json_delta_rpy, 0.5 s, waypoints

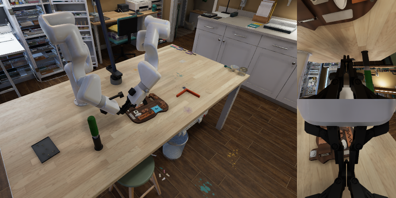R 429 -234 106, 21 67 -71, 96 -30 0, 2. L 440 -201 130, -21 -68 -70, 96 -30 0, 11. Camera 1099 -630 826, -57 53 -63, 66 75 2

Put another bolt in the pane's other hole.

{"right": {"position": {"x": -0.2, "y": -0.5, "z": 0.9}, "grip": 0.01}, "left": {"position": {"x": 0.0, "y": -0.2, "z": 0.2}, "grip": 0.00}}
